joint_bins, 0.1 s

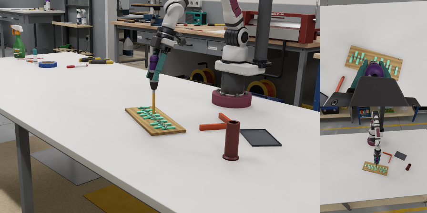R joints -1 21 109 -16 36 7, 451 -8 932, 33 -6 -94, -17 -99 0, 32. Camera 1346 1030 1213, -64 -71 -27, -75 66 2

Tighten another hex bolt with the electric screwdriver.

129 128 128 129 127 127 84
